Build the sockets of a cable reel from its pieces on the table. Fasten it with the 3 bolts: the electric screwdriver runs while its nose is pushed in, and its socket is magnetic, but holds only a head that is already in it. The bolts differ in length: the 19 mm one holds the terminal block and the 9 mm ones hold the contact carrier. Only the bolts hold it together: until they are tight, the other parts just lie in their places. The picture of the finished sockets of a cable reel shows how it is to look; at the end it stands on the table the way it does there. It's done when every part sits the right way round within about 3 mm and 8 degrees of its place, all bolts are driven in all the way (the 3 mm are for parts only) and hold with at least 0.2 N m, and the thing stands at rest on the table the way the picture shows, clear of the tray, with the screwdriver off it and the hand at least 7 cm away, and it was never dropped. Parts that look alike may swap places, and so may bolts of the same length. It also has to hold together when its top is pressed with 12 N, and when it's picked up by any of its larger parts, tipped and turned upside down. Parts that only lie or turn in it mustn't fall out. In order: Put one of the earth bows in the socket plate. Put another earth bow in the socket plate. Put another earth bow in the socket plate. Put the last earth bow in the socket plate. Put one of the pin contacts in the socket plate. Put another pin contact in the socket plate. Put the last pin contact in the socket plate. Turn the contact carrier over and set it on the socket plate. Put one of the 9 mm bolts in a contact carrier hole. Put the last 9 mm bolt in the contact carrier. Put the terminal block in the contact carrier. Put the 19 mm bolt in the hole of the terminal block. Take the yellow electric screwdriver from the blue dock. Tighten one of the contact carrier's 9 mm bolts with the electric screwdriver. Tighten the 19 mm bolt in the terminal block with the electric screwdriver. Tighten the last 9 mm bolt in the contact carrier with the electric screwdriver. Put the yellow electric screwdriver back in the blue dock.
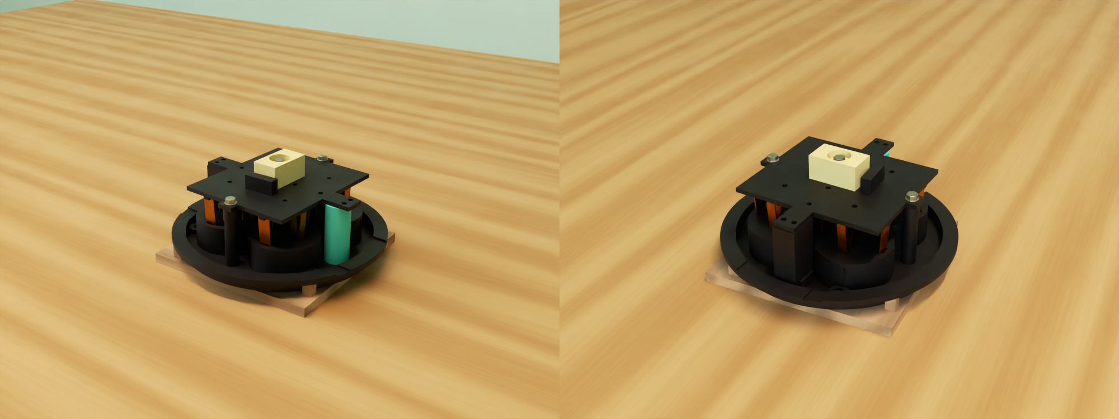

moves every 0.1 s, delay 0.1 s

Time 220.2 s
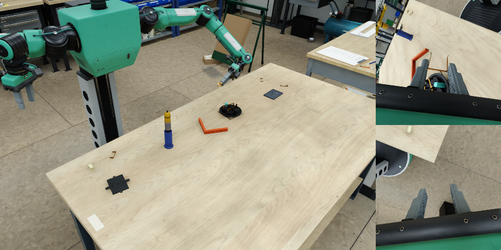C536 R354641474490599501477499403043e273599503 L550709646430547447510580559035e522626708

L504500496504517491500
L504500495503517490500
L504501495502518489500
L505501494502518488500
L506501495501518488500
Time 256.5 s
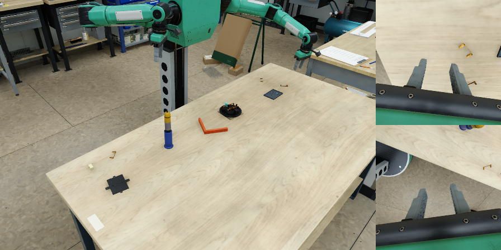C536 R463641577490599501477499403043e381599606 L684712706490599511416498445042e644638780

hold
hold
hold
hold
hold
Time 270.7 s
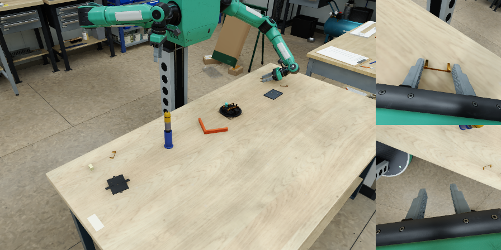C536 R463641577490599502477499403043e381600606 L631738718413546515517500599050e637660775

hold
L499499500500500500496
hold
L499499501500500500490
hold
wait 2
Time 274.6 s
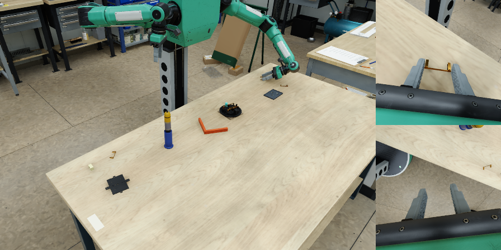C536 R463641577490599502477499403043e381600606 L630734718413547517518499598049e638658777

L486472482496508486500
L483470477495510483500
L480470474494511481500
L480471472493511481500
L480475470492511481500
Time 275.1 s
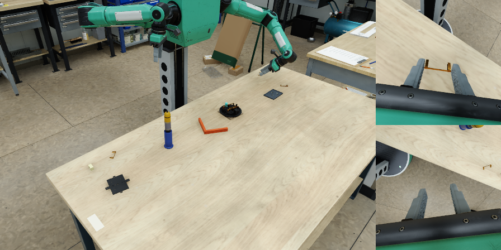C536 R463641577490599502477499403043e381600606 L622720707433570525533499594049e641649780

L479480468491512482500
L476487466490512482500
L475492464490511482500
L474496462489511483500
L474499461488512483500e503507461
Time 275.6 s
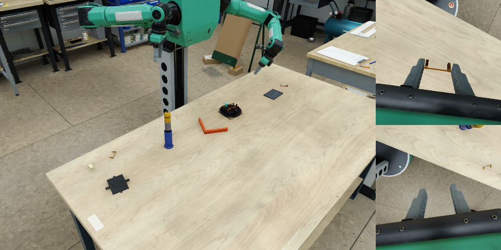C536 R463641577490599502477499403043e381600606 L610711690466591522552499585049e644649769

L473500460487512483500
L473500459486511484500
L474501461486511486500
L475501464487511487500
L476503468488509488500
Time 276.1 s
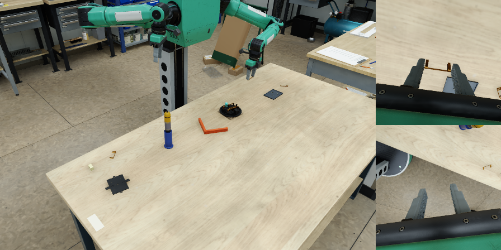C536 R463641577490599502477499403043e381600606 L596711668498600503569499573049e643654747

L477505471489508490500
L479505473489507492500
L480505473490507492500
L481506473490507493500
L481506473490507493500
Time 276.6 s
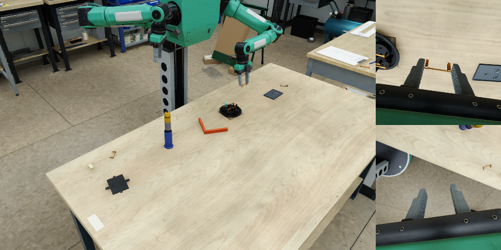C536 R463641577490599502477499403043e381600606 L585713652515597483579499562049e638660731

L483506478491506494500
L486504482493505495500
L490503487495503497500
L494501492496502498500
L498500497
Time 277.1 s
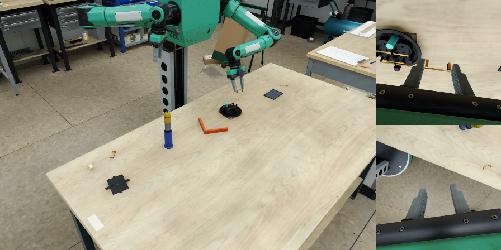C536 R463641577490599502477499403043e381600606 L576717640522592468584499554049e633663720

hold
hold
hold
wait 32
L499500501
L497500498
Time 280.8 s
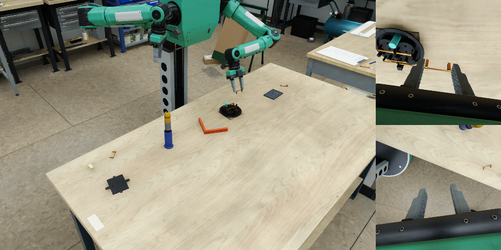C536 R463641577490599502477499403043e381600606 L576717639523591466585499553049e633664720

L494500495
L488500489
L482501484e485508479
L479501480
L478500479
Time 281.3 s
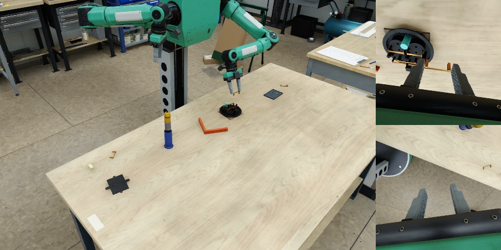C536 R463641577490599502477499403043e381600606 L570718633523591466584499553049e629666714

L478500480
L479501482
L483502486
L488503490
L493504493
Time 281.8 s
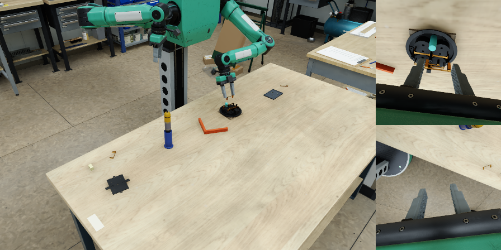C536 R463641577490599502477499403043e381600606 L560719623523591466584499554049e620668701

L495505496
L497507499
L498508500e495506500
L499508500
L500508501
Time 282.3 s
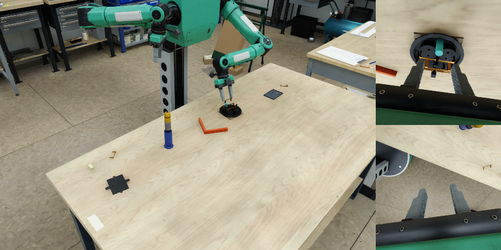C536 R463641577490599502477499403043e381600606 L558723621523591466584499554049e617670699

L500509501
L500509501
L500508501501500500500
L500508501
L500506501
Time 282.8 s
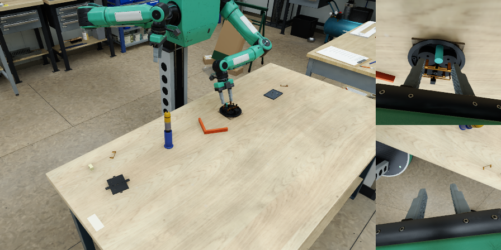C536 R463641577490599502477499403043e381600606 L558727620523592467584498553049e616671700

L500503501
L500501501
hold
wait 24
L500500502
L500500502499501500500
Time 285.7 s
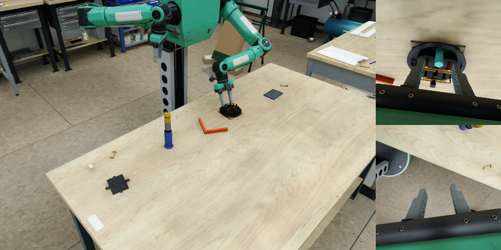C536 R463641577490599502477499403043e381600606 L558729620523592467585498553049e615672700

hold
L500500501
hold
hold
L500500501
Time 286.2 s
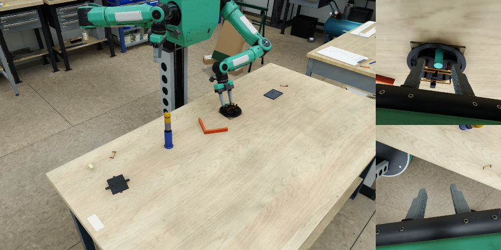C536 R463641577490599502477499403043e381600606 L558730621522591466585499553049e615672700

hold
L500501501
L500499501
hold
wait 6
L500499501500500500515
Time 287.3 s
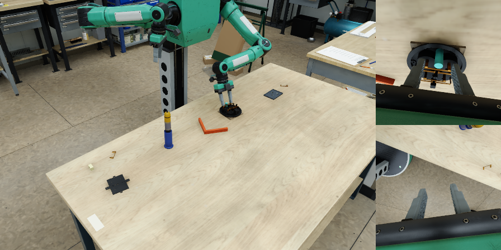C536 R463641577490599502477499403043e381600606 L558730620522591466585499553049e615672700

L500499501500500500509
hold
L500498502
L500497502
L500494501
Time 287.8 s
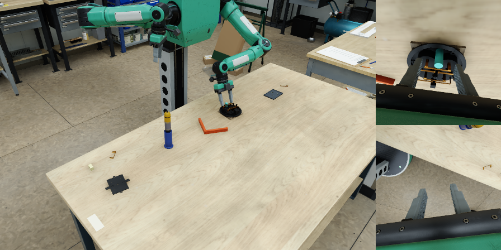C536 R463641577490599502477499403043e381600606 L558729621522591466585499553058e615672700

L500491501
L499487503502500501500
L497484506504500503500
L495480509507500505500
L494477511510500507500
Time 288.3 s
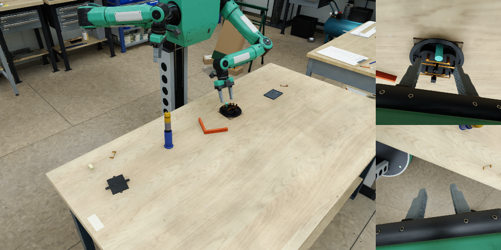C536 R463641577490599502477499403043e381600606 L557724622520593470585499553058e617670699

L492475512511500508500
L492475513511500508500
L494480511509500507500e499498497
L496486508506500505500
L498493505504500502500
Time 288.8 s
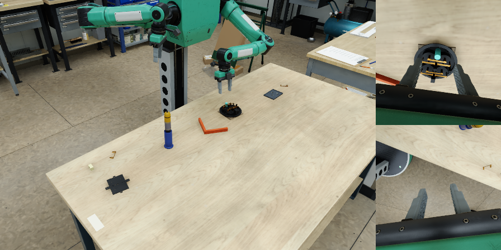C536 R463641577490599502477499403043e381600606 L553712627507599487585501553058e618666697

hold
hold
hold
L500499501
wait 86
R500500501 L501499502
R498503500499503499500 L503497505
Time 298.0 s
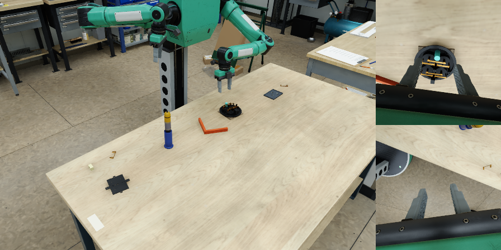C536 R463641577490599502477499403043e381600606 L553711628506599490585500552058e617666697

R496507497499506498500 L507495509
R494513493498511496500 L514490515
R492519488498516494505 L521485520
R488524484496521492500 L527479525
R485527480495524491500 L531475529501500501500e526488530
